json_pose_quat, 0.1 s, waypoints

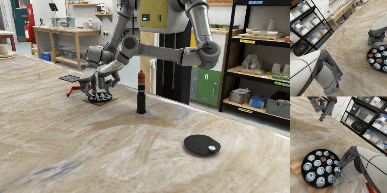R 558 -45 18, -2 12 -99, 93 37 3, 4, tips 17 36 122, 18 65 123, 7 48 73, -11 45 65. L 609 163 104, 0 0 -100, -91 42 0, 0, tips 22 -48 87, 19 -51 134, 7 -48 80, -11 -43 71. Base. Camera 1237 966 457, -69 -63 -35, -68 74 1
{"right": {"position": [0.558, -0.045, 0.018], "rotation": [0.042, -0.560, -0.826, -0.046], "gripper": 0.004, "thumb": [0.017, 0.036, 0.122], "index": [0.018, 0.065, 0.123], "middle": [0.007, 0.048, 0.073], "ring": [-0.011, 0.045, 0.065]}, "left": {"position": [0.609, 0.163, 0.104], "rotation": [0.001, -0.538, 0.843, -0.001], "gripper": 0.000, "thumb": [0.022, -0.048, 0.087], "index": [0.019, -0.051, 0.134], "middle": [0.007, -0.048, 0.080], "ring": [-0.011, -0.043, 0.071]}, "base": [0.000, 0.000, 0.000]}

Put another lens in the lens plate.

{"right": {"gripper": 0.010, "thumb": [0.016, 0.031, 0.122], "index": [0.017, 0.071, 0.123], "middle": [0.006, 0.049, 0.078], "ring": [-0.011, 0.044, 0.071]}, "left": {"position": [0.609, 0.162, 0.104], "rotation": [0.002, -0.537, 0.843, -0.001], "index": [0.018, -0.052, 0.135], "middle": [0.007, -0.047, 0.080], "ring": [-0.010, -0.043, 0.071]}}
